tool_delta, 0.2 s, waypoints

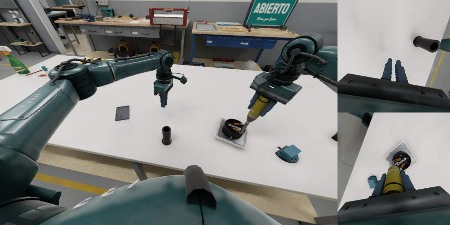R 329 309 323, 0 100 1, -57 0 82, 37. L -23 394 450, -3 99 -12, -37 -12 -92, 11. Base. Camera 521, 0 71 70, 100 0 0

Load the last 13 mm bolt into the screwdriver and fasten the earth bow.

R500500505500500500463 L500500500
